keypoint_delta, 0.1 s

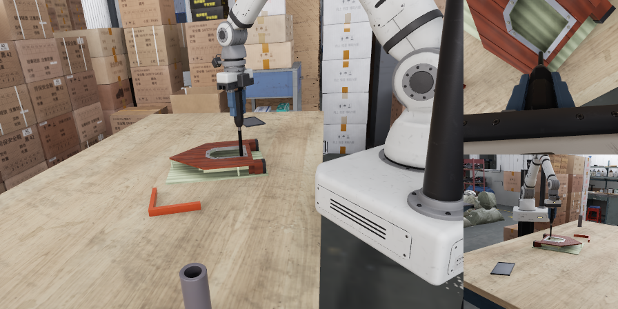R 0 235 1024, 0 100 0, 72 0 69, 30. Base. Camera 427, -3 34 94, 100 8 0

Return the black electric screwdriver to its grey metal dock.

R500496499522500521480501480 B500500500
